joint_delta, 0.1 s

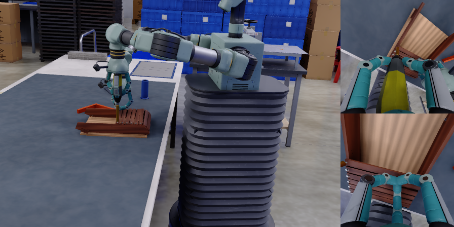R joints 95 13 -104 85 -107 86 -25, 527 4 72, 1 10 -99, -34 -94 -10, 0, tips 0 -6 132, 5 2 132, -6 4 132. L joints 107 28 -100 89 -108 105 -9, 536 137 190, 0 -2 -100, 82 -57 1, 27, tips 0 20 144, 19 -12 145, -18 -11 144. Torso joints 273. Base. Camera 491 1696 652, -11 -94 -33, -99 10 5

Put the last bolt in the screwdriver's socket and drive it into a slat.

R500500500501500500500500t500507495i490495493m510494492 L501500500500500501500485t502480490i464520471m527511483 B500500500
